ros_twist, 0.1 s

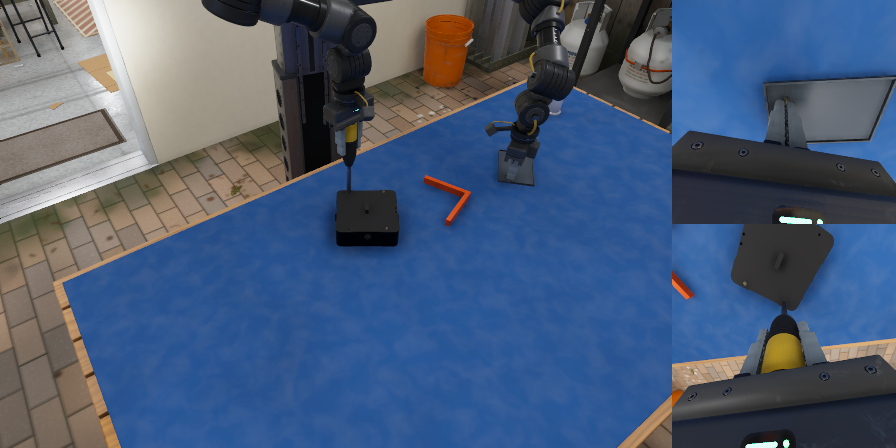R 428 -60 196, 0 0 -100, 34 -94 0, 36. L 473 402 15, 0 0 -100, -65 76 0, 2. Base. Camera 1326 -392 873, -68 22 -70, 33 94 -2

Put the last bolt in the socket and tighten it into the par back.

right_twist: {linear: {x: 0.000, y: 0.000, z: 0.000}, angular: {x: 0.00, y: 0.00, z: 0.00}}
right_gripper: {position: 0.000}
left_twist: {linear: {x: 0.000, y: 0.000, z: 0.000}, angular: {x: 0.00, y: 0.00, z: 0.00}}
left_gripper: {position: 0.000}
cmd_vel: {linear: {x: 0.000, y: 0.000}, angular: {z: 0.00}}
